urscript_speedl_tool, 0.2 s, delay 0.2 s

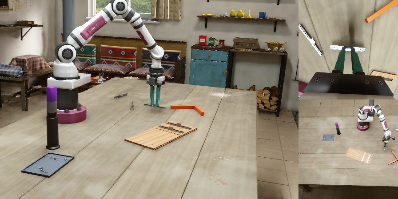R 46 441 1657, 1 100 1, 89 -1 -46, 17. Camera 1242, 1 25 97, 100 -4 0

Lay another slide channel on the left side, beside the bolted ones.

speedl(in_tool([-0.186, 0.115, -0.056, 0.00, 0.01, 0.11]), a=5)
rq_move(255)
